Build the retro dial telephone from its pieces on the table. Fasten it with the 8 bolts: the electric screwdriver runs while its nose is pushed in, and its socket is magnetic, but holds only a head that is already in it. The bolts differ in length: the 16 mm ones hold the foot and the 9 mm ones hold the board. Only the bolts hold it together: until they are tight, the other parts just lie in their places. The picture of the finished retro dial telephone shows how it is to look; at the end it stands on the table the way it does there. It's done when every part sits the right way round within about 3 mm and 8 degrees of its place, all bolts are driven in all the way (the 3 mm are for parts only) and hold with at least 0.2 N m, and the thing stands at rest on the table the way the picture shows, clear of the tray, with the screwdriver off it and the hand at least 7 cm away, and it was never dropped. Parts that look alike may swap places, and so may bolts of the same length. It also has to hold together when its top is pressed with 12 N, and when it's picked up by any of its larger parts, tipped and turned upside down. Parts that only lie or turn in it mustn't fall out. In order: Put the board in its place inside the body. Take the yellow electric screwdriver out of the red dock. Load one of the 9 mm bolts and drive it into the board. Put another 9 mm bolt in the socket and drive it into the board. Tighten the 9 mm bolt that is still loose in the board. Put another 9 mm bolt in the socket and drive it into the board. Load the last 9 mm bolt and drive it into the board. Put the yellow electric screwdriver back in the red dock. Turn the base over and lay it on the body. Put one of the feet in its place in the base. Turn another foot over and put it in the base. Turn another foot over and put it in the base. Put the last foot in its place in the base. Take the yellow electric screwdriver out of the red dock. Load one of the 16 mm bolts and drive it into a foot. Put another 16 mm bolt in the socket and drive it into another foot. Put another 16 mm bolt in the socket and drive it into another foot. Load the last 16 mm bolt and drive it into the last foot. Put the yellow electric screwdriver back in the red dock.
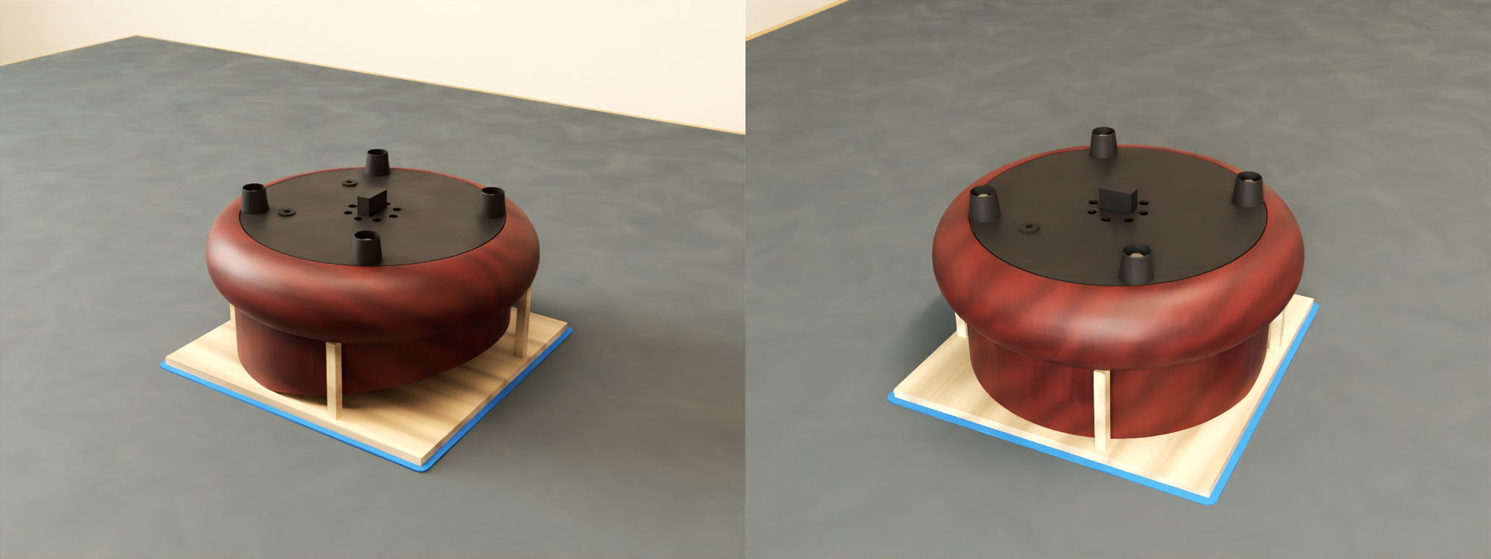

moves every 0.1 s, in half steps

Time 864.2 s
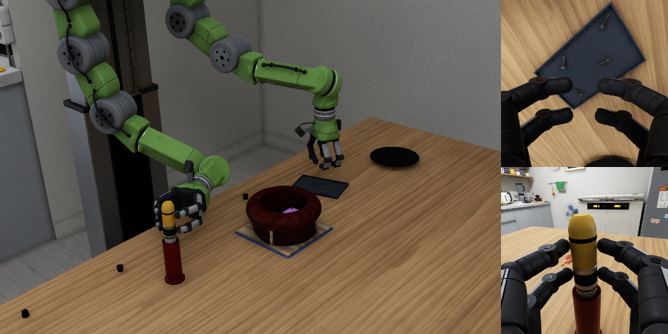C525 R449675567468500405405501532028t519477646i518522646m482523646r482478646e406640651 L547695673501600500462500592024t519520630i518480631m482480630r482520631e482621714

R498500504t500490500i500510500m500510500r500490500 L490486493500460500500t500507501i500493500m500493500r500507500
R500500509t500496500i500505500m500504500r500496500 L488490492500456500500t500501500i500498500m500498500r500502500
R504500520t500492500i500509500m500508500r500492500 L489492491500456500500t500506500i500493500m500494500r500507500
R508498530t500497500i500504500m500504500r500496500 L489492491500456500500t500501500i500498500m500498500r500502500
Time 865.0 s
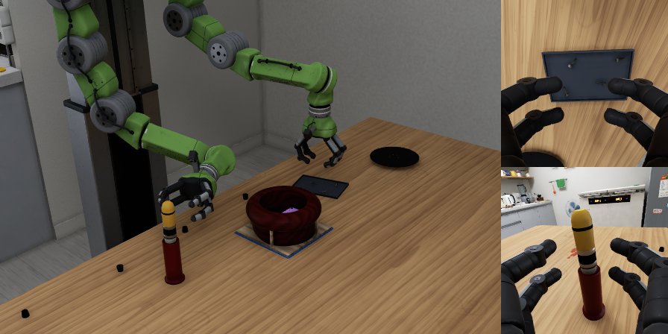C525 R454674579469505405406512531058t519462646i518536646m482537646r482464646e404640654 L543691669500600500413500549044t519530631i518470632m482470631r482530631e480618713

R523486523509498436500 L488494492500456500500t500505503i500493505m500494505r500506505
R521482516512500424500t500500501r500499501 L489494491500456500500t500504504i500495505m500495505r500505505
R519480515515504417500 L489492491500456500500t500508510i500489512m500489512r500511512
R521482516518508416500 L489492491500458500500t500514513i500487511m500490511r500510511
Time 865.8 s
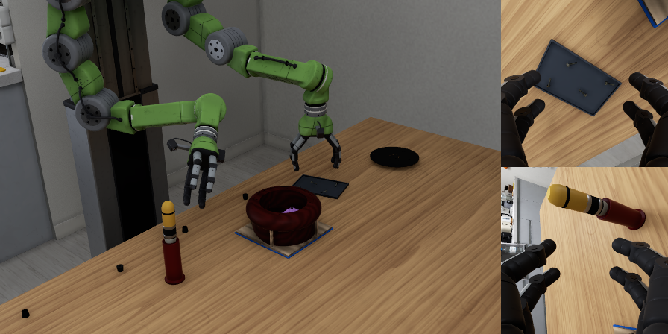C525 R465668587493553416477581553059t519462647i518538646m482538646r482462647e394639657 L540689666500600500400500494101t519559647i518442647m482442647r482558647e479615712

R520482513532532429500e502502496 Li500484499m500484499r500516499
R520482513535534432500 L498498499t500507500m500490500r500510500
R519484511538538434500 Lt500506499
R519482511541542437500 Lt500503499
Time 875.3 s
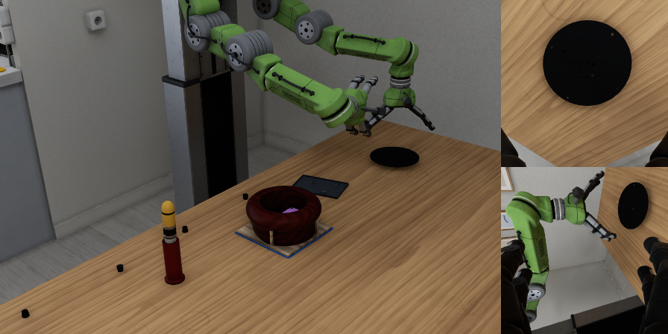C525 R572646660543531585488595471126t519427647i518573647m482573647r482427647e496606663 L608689715500600500400500493126t519601627i518398629m482399629r482602629e547616762

hold
hold
hold
Rt500501500
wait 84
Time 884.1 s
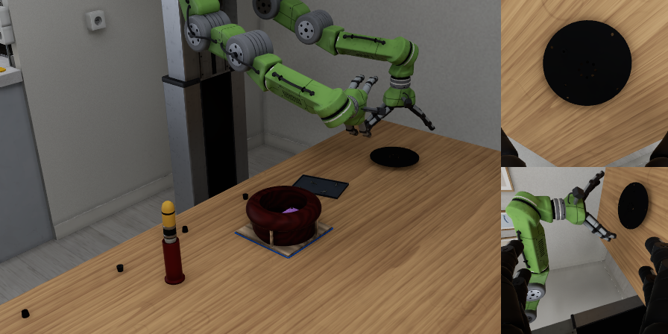C525 R572646660543531585488595471126t519426647i518574647m482573647r482426647e496606663 L608689715500600500400500493126t519601627i518398629m482399629r482602629e547616762

L497502501t500495504i500506504m500505503r500494504
L497510501t500496503i500507505m500507505r500493505
L497522501t500491506i500514510m500514510r500486510
L496534500t500483510i500526514m500527514r500474514
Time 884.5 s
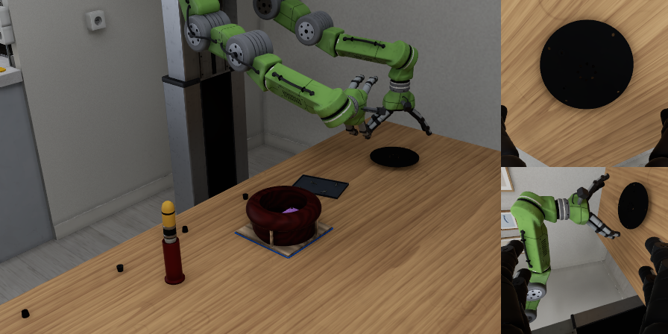C525 R572646660543531585488595471126t519426647i518574647m482573647r482426647e496606663 L608693715500600500400500492126t519594632i518407636m482408636r482592636e547617762

L494544499i500524512m500525512r500476512
L494546499t500481510i500528509m500528509r500472509
L496540500t500506498i500489493m500487493r500512493
L496532500i500482491r500518491
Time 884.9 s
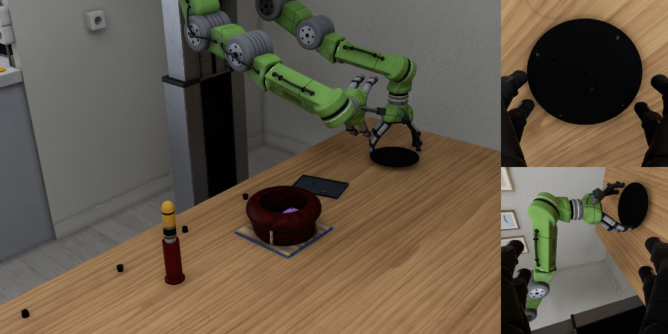C525 R572646660543531585488595471126t519426647i518574647m482573647r482426647e496606663 L607703715500600500400500492126t519582640i518425643m482425644r482576643e548620761

L496526500
L498522499
L498522499
L497520501
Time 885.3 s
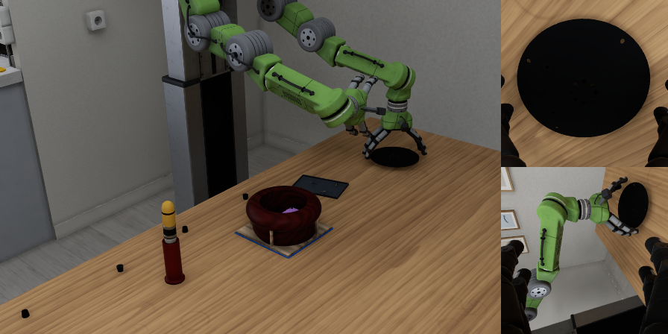C525 R572646660543531585488595471126t519426647i518574647m482573647r482426647e496606663 L607708714500600500400500493126t519590636i518411637m482411637r482589637e549622760

L497516501
L499510502
L498504504
hold
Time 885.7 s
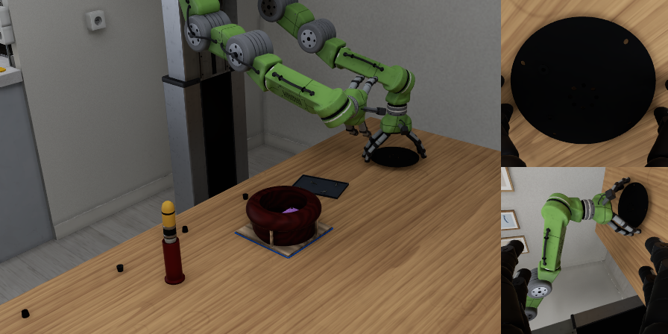C525 R572646660543531585488595471126t519426647i518574647m482573647r482426647e496606663 L607710715500600500400500492126t519590636i518411637m482411637r482589637e549623760

hold
hold
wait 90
L499502502
Lt500497502i500501501m500502502r500499501
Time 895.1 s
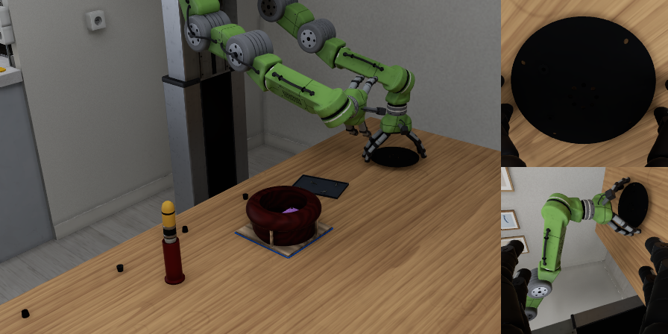C525 R572646660543531585488595471126t519426647i518574647m482573647r482426647e496606663 L607711715500600500400500493126t519590636i518411637m482411637r482589637e549623760

L500500500i500503502m500504502r500498501
Lt500492504i500511505m500512506r500490505
Lt500487507i500520509m500521509r500480509
Lt500487506i500519508m500520508r500481508
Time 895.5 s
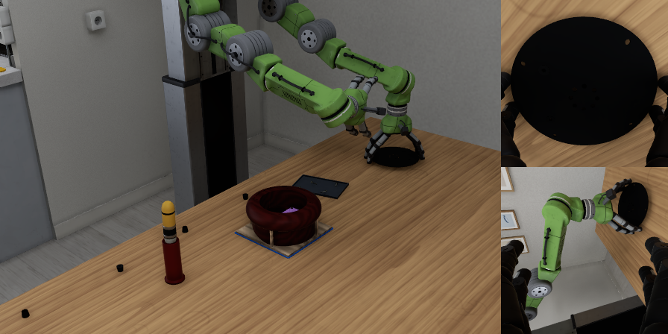C525 R572646660543531585488595471126t519426647i518574647m482573647r482426647e496606663 L607711715500600500400500493126t519582641i518419641m482419642r482581641e549623760

Lt500485506i500524508m500525508r500476508
Lt500493502i500513505m500514505r500486505
Lt499490503i500519506m500521506r500480506
Li500520506r500479506
Lt499483506i500530508m500532508r500469508
Lt500481506i500532508m500534508r500467508
Li500533508r500466508
Lm500534507
hold
Lr500466508
hold
Li500532507
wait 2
Lr500465508
Lt498485505i500525507m500528507r500472508
Lt498488504i500520506m500523507r500477507
Lt498487504i500523506m500525507r500474507
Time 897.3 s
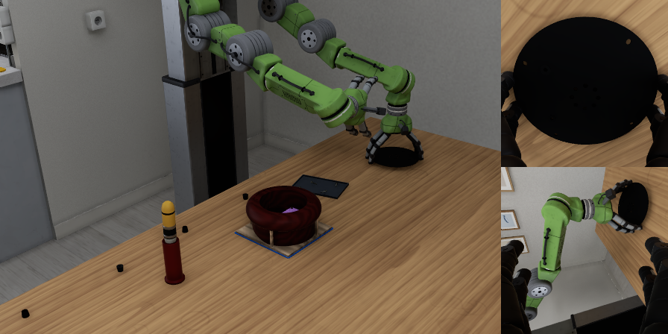C525 R572646660543531585488595471126t519426647i518574647m482573647r482426647e496606663 L607711715500600500400500493126t519579642i518421642m482421642r482580641e549623760

Lt499482505i501530507m501533507r500467508
Lt499481506i500532508m500534508r500465509
Lm500535508
Lr500465508
hold
hold
hold
hold
hold
hold
hold
hold
hold
hold
hold
Lt500481506i500531507
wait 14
Lt499481505i501531507
Li501531507
Li501531507
Li501531507r501465508
Li501531507m501536508r501465508
Li501531507m501536508r501465508
Li501531507m501536508r501465508
Li501531507m501535508r501464508
L499500502t498482506i501531507m501535508r501464508
L499496502i501531507m501536508r501464508
L499492502i501531507m501535508r501465508
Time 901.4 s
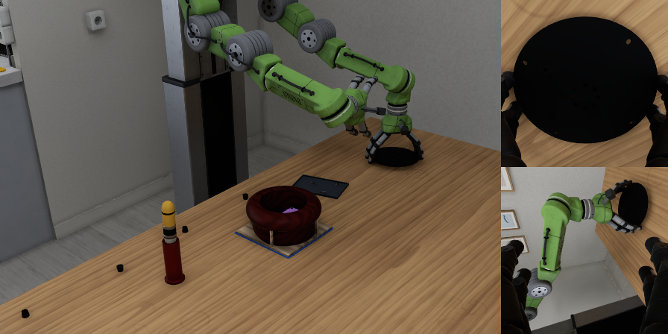C525 R572646660543531585488595471126t519426647i518574647m482573647r482426647e496606663 L607710715500600500400500493126t519580642i518422642m482422643r482580642e549623760

L497490501t499481506i501531507m501535508r501465508
L498486499i501530507m501535507r501464508
L499486502i501530507m501535507r501464508
L501486503i501530507m501535507r501464508
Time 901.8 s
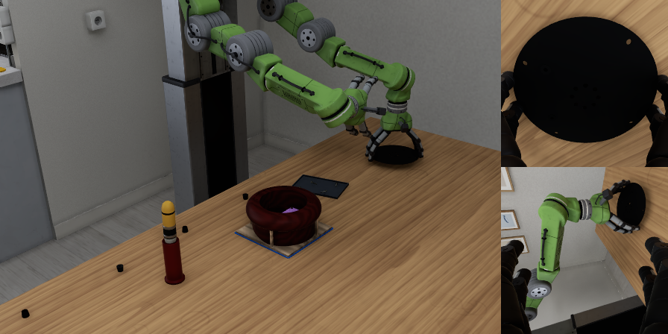C525 R572646660543531585488595471126t519426647i518574647m482573647r482426647e496606663 L607708715500600500400500493126t519580642i518422642m482422643r482580642e549622760

L500490500t499484505i501526507m501530507r501469508
L500494500t499489504i501519506m501523507r501476507
Lt499492503i501514505m501518506r501481506
Lt499484505i501526507m501531507r501468508
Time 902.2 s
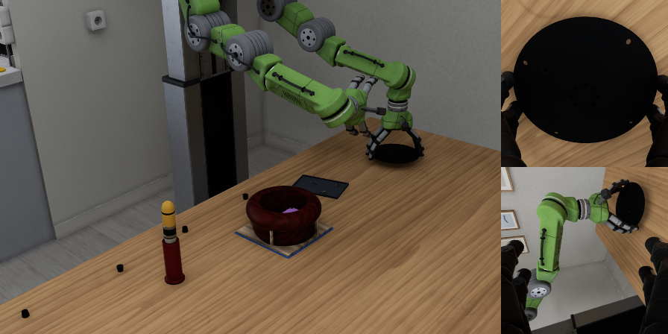C525 R572646660543531585488595471126t519426647i518574647m482573647r482426647e496606663 L607708715500600500400500493126t518580642i518421642m482422643r482580642e549622760

Lt499481505i501530507m501534507r501465508
L497496501t499481506i501531507m501535508r501464508
Li501530507m501535508r501464508
Li501530507r501464508
Li501530507m501535507r501464508
Lt499485505i501524507m501529507r501471508
Lt499489504i501518506m501522507r501477507
Lt499491503i501514505m501519506r501480507
hold
Lt499483505i501528507m501533507r501467508
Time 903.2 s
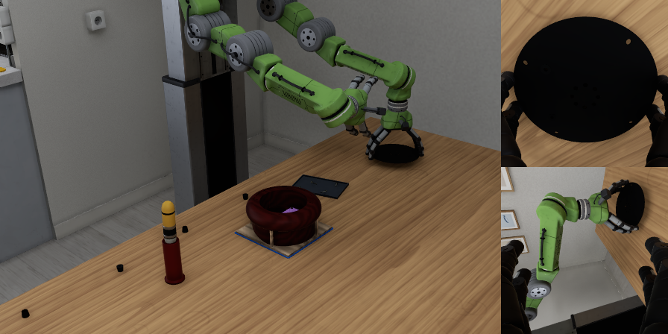C525 R572646660543531585488595471126t519426647i518574647m482573647r482426647e496606663 L607707715500600500400500493126t518580642i518421642m482421643r482580642e549622760

Lt500481506i501530507m501535507r501464508
hold
hold
Lt499484505i501525507m501530507r501469508
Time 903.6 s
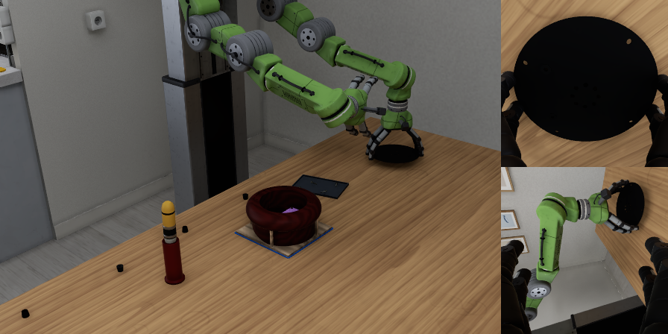C525 R572646660543531585488595471126t519426647i518574647m482573647r482426647e496606663 L607707715500600500400500493126t519580642i518422642m482422643r482580642e549622760

Lt499487504i501521506m501526507r501473507
Lt499489504i501517505m501522506r501477507
Lt499491503i501514504m501518505r501480506
Lt499493503i501511504m501516505r501482506
Lt499489504i501518506m501523507r501476507
Lt499482506i501528508m501533508r501466508
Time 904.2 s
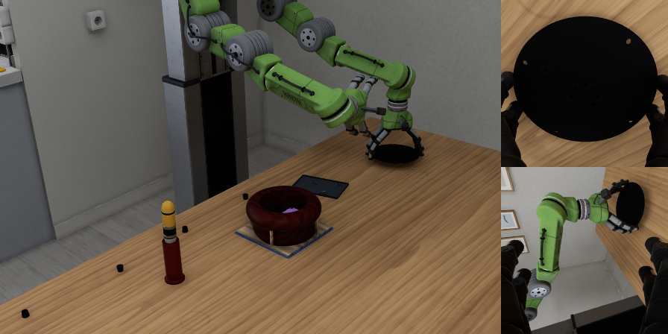C525 R572646660543531585488595471126t519426647i518574647m482573647r482426647e496606663 L607707715500600500400500493126t519580642i518422642m482422643r482580642e549622760

Lt499481506i501530508m501535508r501464508
hold
Lt499482506i501527507m501532508r501467508
Lt499485505i501523506m501528507r501470507
Lt499487504i501520506m501525507r501474507
hold
Lt499482505i501528507m501533507r501465508
Lt499481506i501529507m501534507r501464508
Li501530507m501535507
hold
hold
Lt499484505i501524507m501529507r501469508
Lt499487504i501519505m501525506r501474507
Lt499490504i501515505m501520506r501478507
Lt499483505i501526507m501531507r501467508
Lt499481506i501529507m501534508r501465508
Li501530507m501535507r501464508
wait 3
Lt499483505i500526507m500531507r500468508
Lt499487504i500520506m500525507r500474507
Lt499490503i500515505m500520506r500479506
Lt499484505i500525507m500530507r500469508
Lt499481506i500529507m500534507r500465508
Li500530507m500535507r500464508
hold
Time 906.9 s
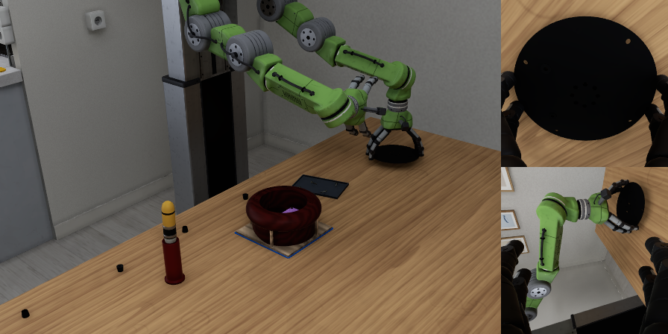C525 R572646660543531585488595471126t519426647i518574647m482573647r482426647e496606663 L607707715500600500400500493126t519579642i518421642m482422643r482579642e549622760

hold
Lt500475506i500538506m500536504r500461506
Lt501511499i500479498m500476497r500524496
L499504502t501517497i500471495m500467494r500531493
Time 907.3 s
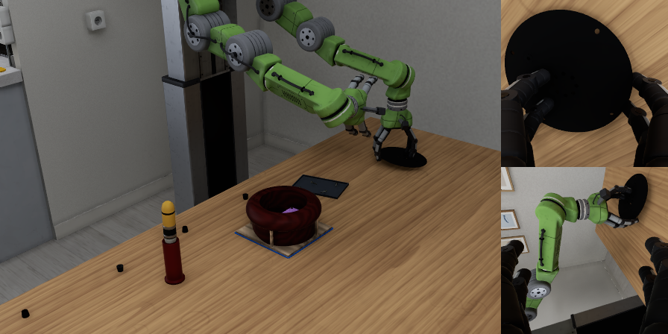C525 R572646660543531585488595471126t519426647i518574647m482573647r482426647e496606663 L607706714501600500400501492088t518557650i518453652m482454651r482553651e548621761

Lt500521495i500465492m500461491r500534490
Lt500508497i500487495m500485495r500511496
Lt500501500i500497499m500500499r500498501
Li500502501m500505502r500493503
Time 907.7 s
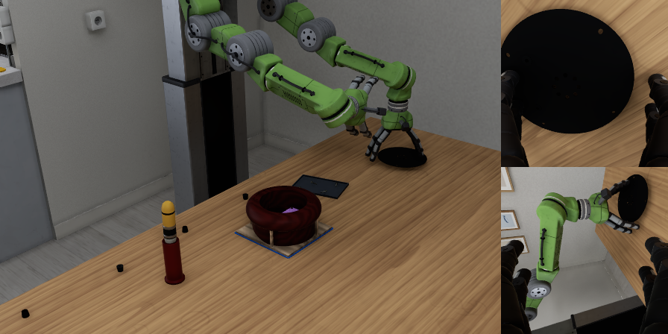C525 R572647660543531585488595471126t519426647i518574647m482573647r482426647e496606663 L607708714500600500400500492126t518576646i518422645m482421645r482580644e549622760

Lt500499500i500502501m500503501
hold
hold
Lm500501500r500499500
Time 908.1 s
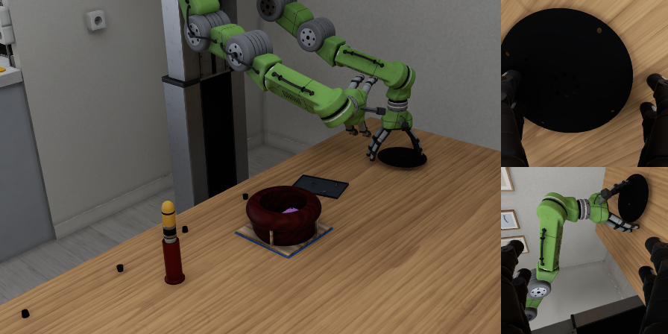C525 R572646660543531585488595471126t519426647i518574647m482573647r482426647e496606663 L607707715500600500400500493126t518575646i518424646m482424646r482576646e549622760

hold
hold
hold
hold
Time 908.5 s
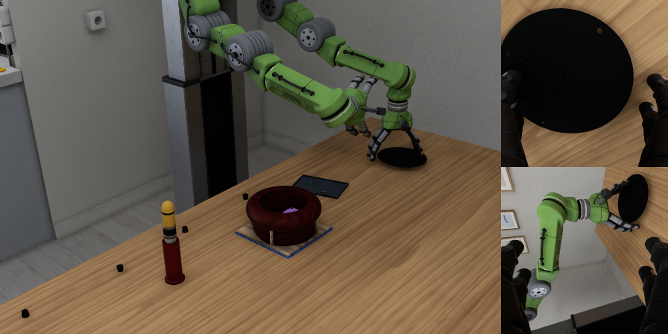C525 R572646660543531585488595471126t519426647i518574647m482573647r482426647e496606663 L607707715500600500400500493126t518575646i518424646m482425646r482575646e549622760

hold
hold
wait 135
L497498501
hold
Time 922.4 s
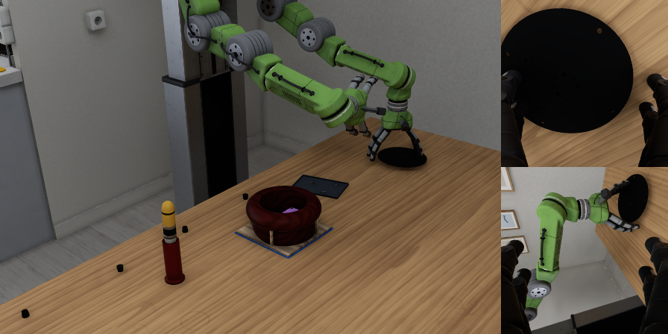C525 R572646660543531585488595471126t519426647i518574647m482573647r482426647e496606663 L607707715500600500400500493126t518575646i518424646m482425646r482575646e549622760

hold
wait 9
L499498502
L499496502
L499494502
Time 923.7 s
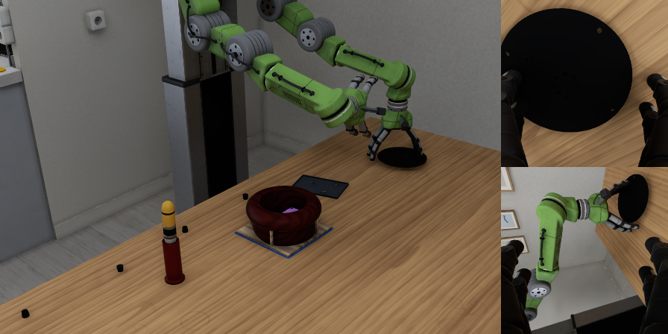C525 R572646660543531585488595471126t519426647i518574647m482573647r482426647e496606663 L607707715500600500400500493126t518575646i518424646m482425646r482575646e549622760

L499490502
L499480502
L497468501
L498454499
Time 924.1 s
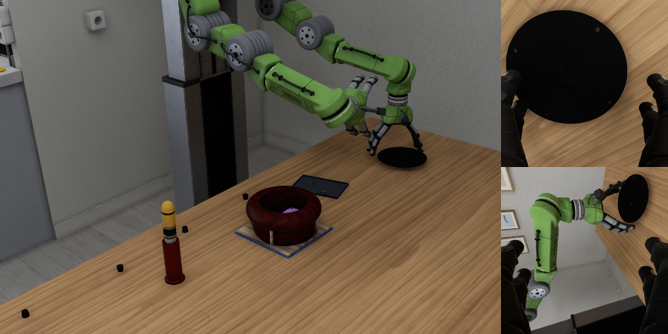C525 R572646660543531585488595471126t519426647i518574647m482573647r482426647e496606663 L607702715500600500400500492126t518575646i518424646m482425646r482575646e548620761

L499442497
L498440499
L499442502
L499454502
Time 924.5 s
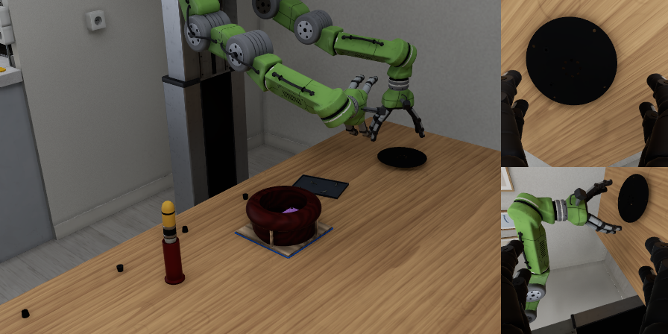C525 R572646660543531585488595471126t519426647i518574647m482573647r482426647e496606663 L607689714501600500400501493126t518575646i518424646m482425646r482575646e547616762

L499470502
L498484499
hold
hold
hold
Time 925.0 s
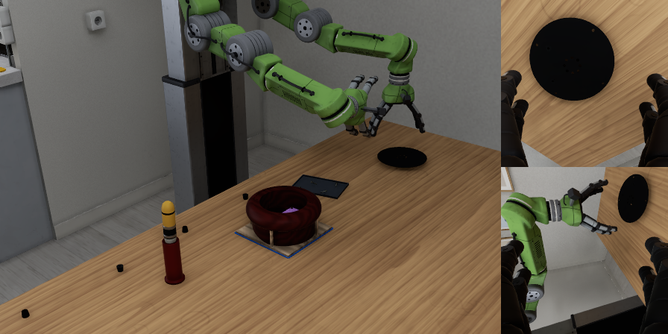C525 R572646660543531585488595471126t519426647i518574647m482573647r482426647e496606663 L607686714500600500400500492126t518575646i518424646m482425646r482575646e546614762

hold
hold
hold
hold
hold
hold
Li500501500
Lr500499500
Lt500499501i500501501m500501501
Li500501501
hold
Li500501500
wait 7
B500502500
B500512500
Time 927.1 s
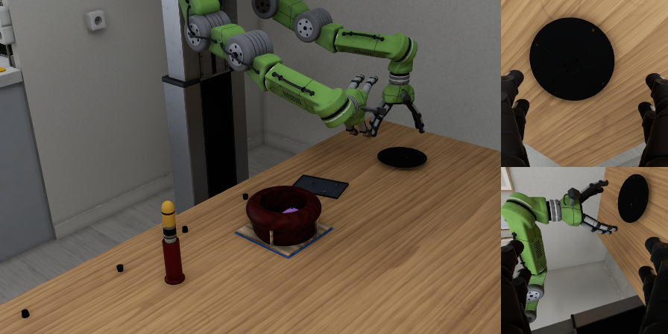C525 R572646660543531585488595471126t519426647i518574647m482573647r482426647e496606663 L607686714500600500400500492126t518574647i518426647m482426647r482574646e547614762

B500527500
B499539500
B499544500
B499542500
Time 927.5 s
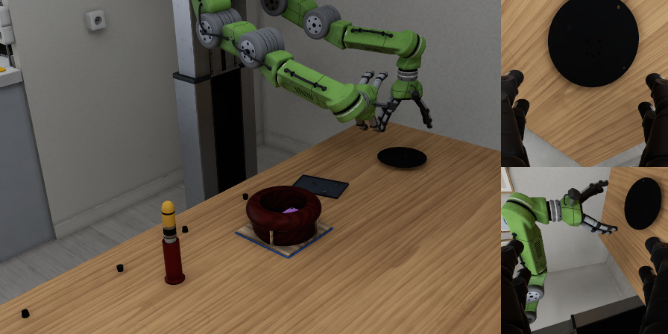C525 R583646671543531585488595471126t519426647i518574647m482573647r482426647e507606674 L617686725500600500400500493126t518574647i518426647m482426647r482574646e557615773

B500534500
L492496494 B500520500
hold
hold
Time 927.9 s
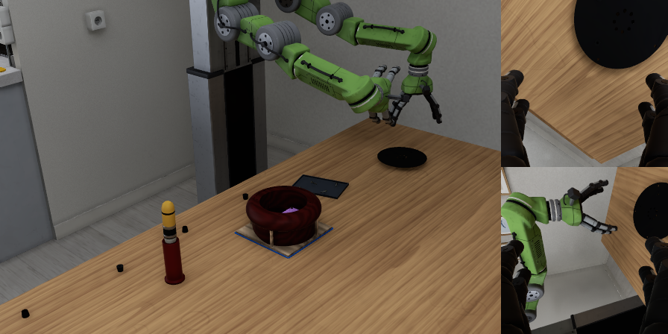C525 R591647680543532585487595471126t519426647i518574647m482573647r482426647e513605681 L625687734500600500400500493126t518574647i518426647m482426647r482574646e564614780

hold
hold
hold
hold
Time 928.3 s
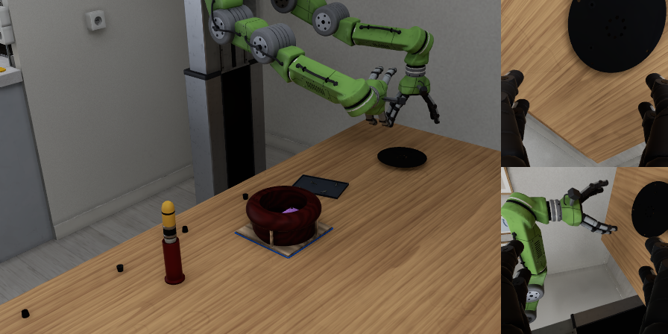C525 R588646678543531585488595471126t519426647i518574647m482573647r482426647e513606681 L624686732500600500400500493126t518574647i518426647m482426647r482574646e563614780

hold
hold
hold
hold
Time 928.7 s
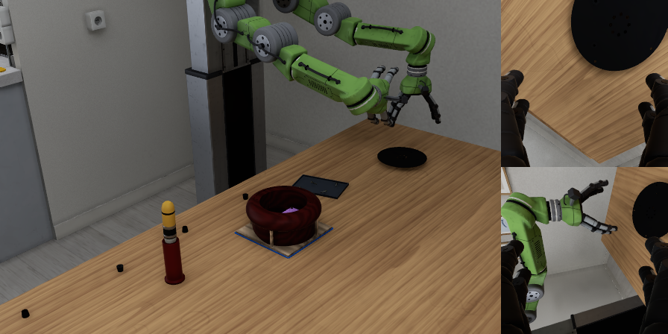C525 R589646679543531585488595471126t519426647i518574647m482573647r482426647e513606681 L624686732500600500400500492126t518574647i518426647m482426647r482574646e564614780

hold
hold
hold
hold
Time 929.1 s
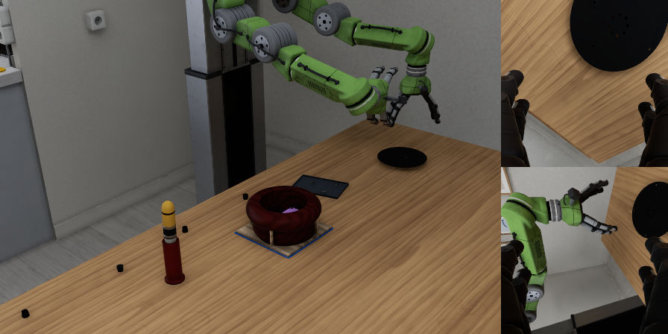C525 R589646678543531585488595471126t519426647i518574647m482573647r482426647e513606681 L624686732500600500400500493126t518574647i518426647m482426647r482574646e564614780

hold
hold
Rt500501500i500499500m500499500r500501500 Lt500499500i500501500m500501500r500498500
R498500504495498496500t500505500i500495500m500495500r500505500 L497500501498502499500t500495500i500505500m500505500r500494500
